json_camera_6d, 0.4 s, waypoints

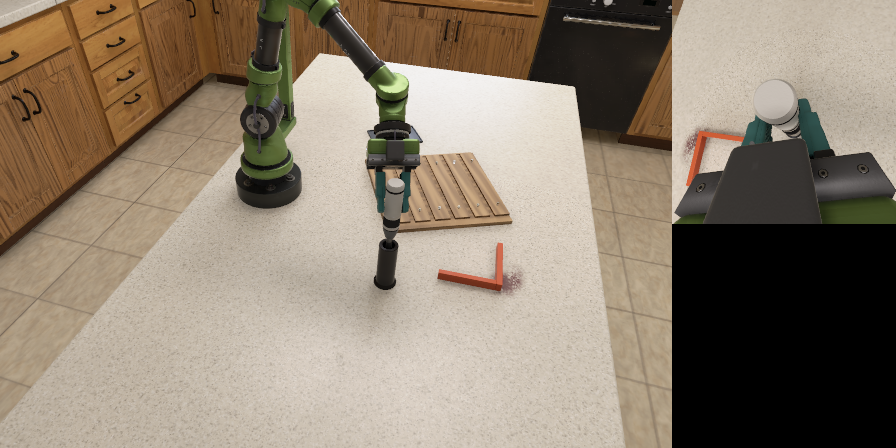R 106 -33 906, 0 100 -7, -100 0 -1, 33. Camera 772, 1 -75 -66
{"arm": {"position": [0.106, -0.033, 0.906], "rotation": [0.014, -0.066, -0.998, -1.000, -0.003, -0.014], "gripper": 0.033}}

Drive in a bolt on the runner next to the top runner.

{"arm": {"position": [0.111, -0.099, 0.864], "rotation": [0.014, -0.069, -0.998, -1.000, -0.003, -0.014], "gripper": 0.023}}
